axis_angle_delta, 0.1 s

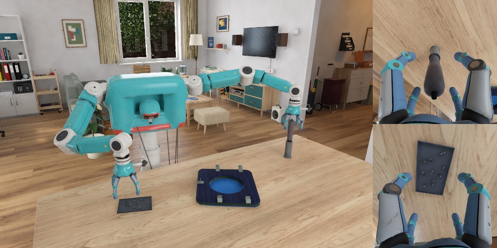R 463 -181 98, 0 0 -100, 71 -70 0, 114, tips 0 -64 123, 64 0 123, 0 64 124, -64 0 124. L 272 804 203, 0 0 -100, 95 32 0, 97, tips 0 56 123, 56 0 124, 0 -54 123, -55 0 123. Base. Camera 1446 -210 703, -91 28 -32, 30 95 -2

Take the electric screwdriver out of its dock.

right position: 0.0 0.0 0.0; gripper: 10.9; thumb: 0.0 0.3 0.0; index: -0.4 0.0 0.0; middle: 0.0 -0.4 0.0; ring: 0.4 0.0 0.0
left position: 0.0 0.0 -2.5; rotation: 0.92 -0.14 -0.37 0.1; gripper: 9.1; thumb: 0.0 0.0 0.0; index: -0.5 0.0 0.0; middle: 0.0 0.5 0.0; ring: 0.5 0.0 0.0
base: 0.0 0.0 0.0
